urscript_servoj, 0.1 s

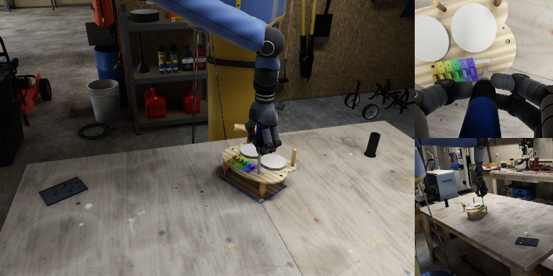R joints 83 -5 -111 84 -69 -5 137, 651 244 191, 0 0 -100, 74 67 0, 21, tips 0 -25 159, 15 18 160, -15 19 160. Torso joints 943. Base. Camera 1640 344 793, -83 -24 -50, -28 96 0
servoj([1.4508, -0.0840, -1.9419, 1.4658, -1.1994, -0.0909, 2.3884])
rq_move(221)
set_thumb([0.000, -0.025, 0.159])
set_index([0.015, 0.018, 0.160])
set_middle([-0.015, 0.019, 0.160])
set_torso([0.943])
set_base([0.000, 0.000, 0.0000])

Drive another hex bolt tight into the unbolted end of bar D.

servoj([1.4468, -0.0843, -1.9444, 1.4616, -1.1971, -0.0922, 2.3850])
rq_move(224)
set_thumb([0.000, -0.023, 0.158])
set_index([0.015, 0.017, 0.160])
set_middle([-0.015, 0.017, 0.159])
set_base([0.000, 0.000, 0.0001])
